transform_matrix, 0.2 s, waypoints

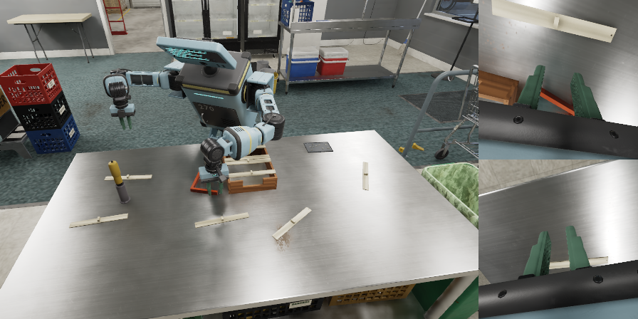R 411 -371 941, 0 -1 -100, -50 87 -1, 22. L 635 252 889, 0 0 -100, 59 -81 0, 36. Base. Camera 1382 661 1681, -74 -30 -60, -37 93 0
right matrix: -0.865 -0.502 0.005 0.411 -0.502 0.865 -0.011 -0.371 0.002 -0.012 -1.000 0.941; gripper: 0.022
left matrix: 0.810 0.586 -0.004 0.635 0.586 -0.810 -0.004 0.252 -0.006 0.001 -1.000 0.889; gripper: 0.036
base: 0.000 0.000 0.000

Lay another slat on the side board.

right matrix: -0.865 -0.502 0.007 0.411 -0.502 0.865 -0.008 -0.371 -0.002 -0.010 -1.000 0.941
left matrix: 0.807 0.590 0.002 0.661 0.590 -0.807 -0.001 0.282 0.001 0.002 -1.000 0.877
